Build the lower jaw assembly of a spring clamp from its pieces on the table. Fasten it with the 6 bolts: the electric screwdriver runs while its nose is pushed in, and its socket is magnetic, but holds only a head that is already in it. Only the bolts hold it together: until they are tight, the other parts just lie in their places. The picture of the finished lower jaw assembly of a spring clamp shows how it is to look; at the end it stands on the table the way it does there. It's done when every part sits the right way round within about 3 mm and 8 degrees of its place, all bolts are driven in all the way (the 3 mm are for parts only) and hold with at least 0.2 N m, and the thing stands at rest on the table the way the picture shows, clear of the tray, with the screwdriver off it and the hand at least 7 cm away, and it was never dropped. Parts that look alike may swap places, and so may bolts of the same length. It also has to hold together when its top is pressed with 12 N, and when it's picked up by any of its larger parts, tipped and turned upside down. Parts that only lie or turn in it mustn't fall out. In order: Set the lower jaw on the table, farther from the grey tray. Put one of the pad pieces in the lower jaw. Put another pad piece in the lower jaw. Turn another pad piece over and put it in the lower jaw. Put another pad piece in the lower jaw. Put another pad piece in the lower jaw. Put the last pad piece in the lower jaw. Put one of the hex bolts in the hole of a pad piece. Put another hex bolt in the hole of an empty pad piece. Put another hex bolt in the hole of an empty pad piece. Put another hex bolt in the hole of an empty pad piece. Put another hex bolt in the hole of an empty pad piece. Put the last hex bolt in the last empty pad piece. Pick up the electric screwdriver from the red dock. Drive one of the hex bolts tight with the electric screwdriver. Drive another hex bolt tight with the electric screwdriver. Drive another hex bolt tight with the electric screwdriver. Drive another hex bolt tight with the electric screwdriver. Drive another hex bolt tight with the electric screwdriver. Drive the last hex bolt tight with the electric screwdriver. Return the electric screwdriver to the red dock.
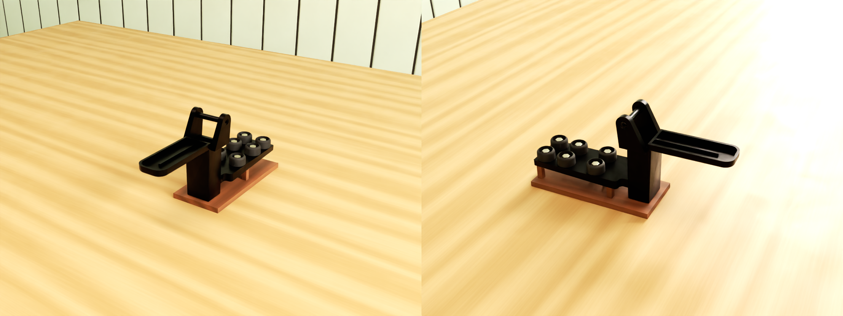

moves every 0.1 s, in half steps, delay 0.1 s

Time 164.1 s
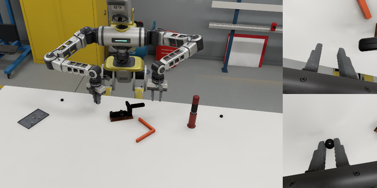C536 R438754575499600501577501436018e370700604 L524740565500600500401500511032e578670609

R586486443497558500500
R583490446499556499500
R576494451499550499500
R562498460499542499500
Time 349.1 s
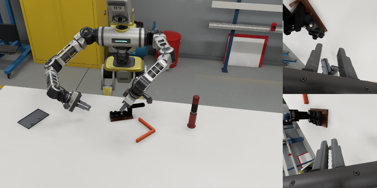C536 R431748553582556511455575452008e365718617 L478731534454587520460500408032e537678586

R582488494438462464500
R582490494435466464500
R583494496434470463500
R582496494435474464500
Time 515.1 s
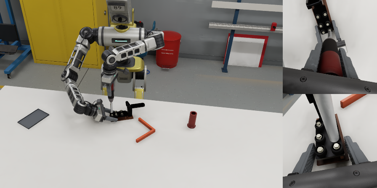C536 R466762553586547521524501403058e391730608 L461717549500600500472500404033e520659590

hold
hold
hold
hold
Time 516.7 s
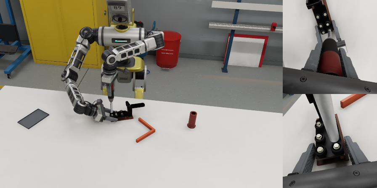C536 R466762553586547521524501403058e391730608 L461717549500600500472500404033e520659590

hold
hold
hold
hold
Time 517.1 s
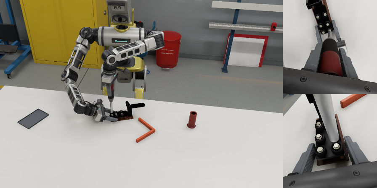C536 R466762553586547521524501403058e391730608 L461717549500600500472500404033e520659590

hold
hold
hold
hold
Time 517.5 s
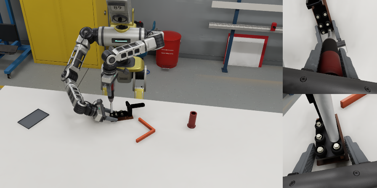C536 R466762553586547521524501403058e391730608 L461717549500600500472500404033e520659590

hold
hold
hold
hold
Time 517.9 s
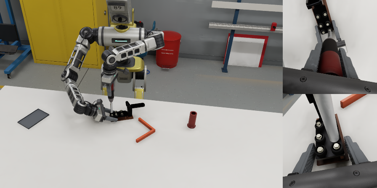C536 R466762553586547521524501403058e391730608 L461717549500600500472500404033e520659590

hold
hold
hold
hold
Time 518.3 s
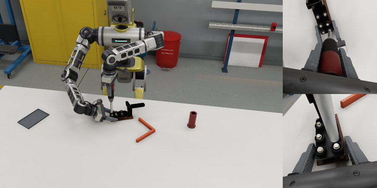C536 R466762553586547521524501403058e391730608 L461717549500600500472500404033e520659590

hold
hold
hold
hold
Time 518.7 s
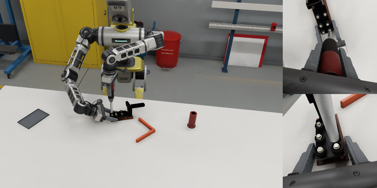C536 R466762553586547521524501403058e391730608 L461717549500600500472500404033e520659590

hold
hold
hold
hold
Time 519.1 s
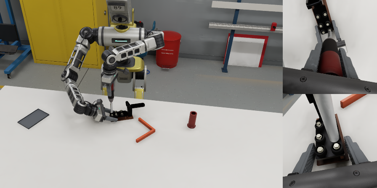C536 R466762553586547521524501403058e391730608 L461717549500600500472500404033e520659590

hold
hold
hold
hold
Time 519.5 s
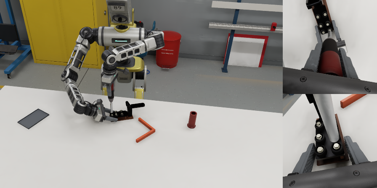C536 R466762553586547521524501403058e391730608 L461717549500600500472500404033e520659590

hold
hold
hold
hold
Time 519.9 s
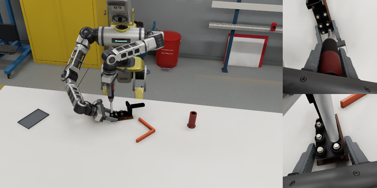C536 R466762553586547521524501403058e391730608 L461717549500600500472500404033e520659590

L500498500500502500500
L500500500500508500500
L500502500500518500500
L503504500500524500500
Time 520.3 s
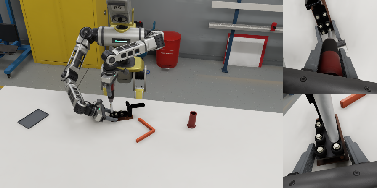C536 R466762553586547521524501403058e391730608 L461718549500600500467500405033e520659590

L503506500500526500500
L501508499500520500500
L500510500
L499508499
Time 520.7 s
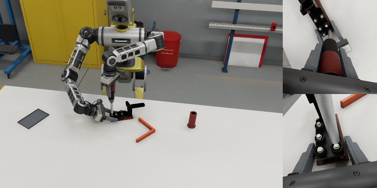C536 R466762553586547521524501403058e391730608 L461719549500600500453500412033e521661589

L499506499
hold
L500500500
hold
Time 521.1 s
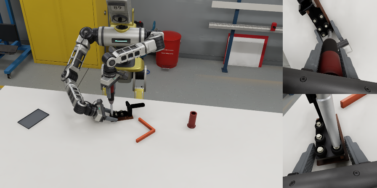C536 R466762553586547521524501403058e391730608 L461721548500600500453500412033e520661589

hold
hold
hold
hold
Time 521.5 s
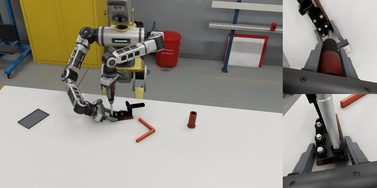C536 R466762553586547521524501403058e391730608 L461721548500600500453500412033e520662589

hold
hold
hold
hold
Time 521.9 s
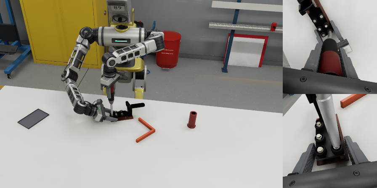C536 R466762553586547521524501403058e391730608 L461721548500600500453500412033e520662589

hold
hold
hold
hold
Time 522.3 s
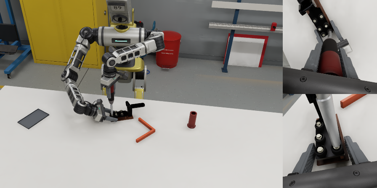C536 R466762553586547521524501403058e391730608 L461721548500600500453500412033e520661589

hold
hold
hold
hold
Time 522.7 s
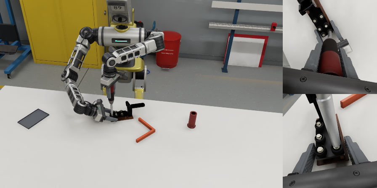C536 R466762553586547521524501403058e391730608 L461721548500600500453500412033e520661589

L500500500
L500504500
L501506501
L501506501500502500500
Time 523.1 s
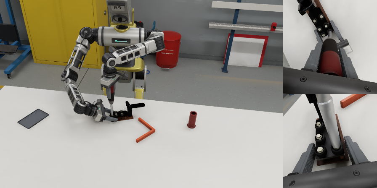C536 R466762553586547521524501403058e391730608 L461722549500600500453500412033e520662589

L500504500500514500500
L497502500500532500500
L497500500500548500500
L500500500500558500500
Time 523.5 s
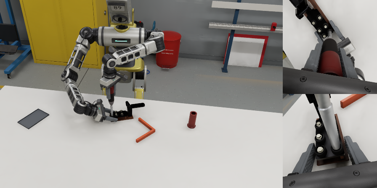C536 R466762553586547521524501403058e391730608 L461722549500600500438500421033e521663589

L500500500500562500500
L500500500500564500500
L500500500500560500500
L500500500500556500500
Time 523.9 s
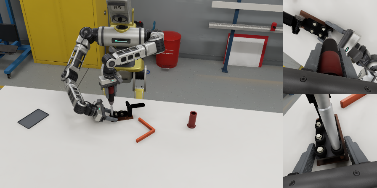C536 R466762553586547521524501403058e391730608 L461722549500600500409500458033e521664588

L500500500500552500500
L500500500500546500500
hold
L499502499500494500500
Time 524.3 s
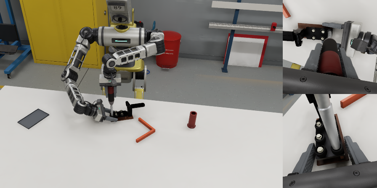C536 R466762553586547521524501403058e391730608 L461723549500600499400500494033e521666588

L499500499500470500500
L500500500500458500500e496490504
L501500499500454500500
L501500499500452500500
